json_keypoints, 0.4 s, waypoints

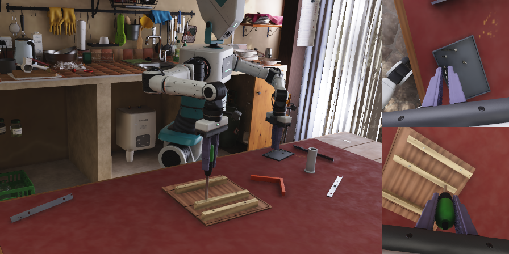R 262 -677 167, -1 0 -100, -32 -95 0, 30. L 413 32 30, 0 -1 -100, 79 -61 1, 12. Base. Camera 589 -1949 702, -29 91 -29, 95 31 5
{"right": {"points": [262.6, -676.6, 287.3, 269.8, -653.2, 167.2, 254.0, -700.7, 167.4]}, "left": {"points": [412.9, 33.0, 150.3, 425.9, 22.6, 30.4, 400.7, 42.0, 30.2]}, "base": [0.0, 0.0, 0.000]}

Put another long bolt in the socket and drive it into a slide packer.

{"right": {"points": [262.6, -676.4, 281.6, 265.0, -667.3, 161.6, 258.7, -686.3, 161.7]}, "left": {"points": [413.1, 32.8, 150.4, 426.1, 22.4, 30.5, 400.9, 41.8, 30.3]}, "base": [-0.1, 0.0, 0.000]}
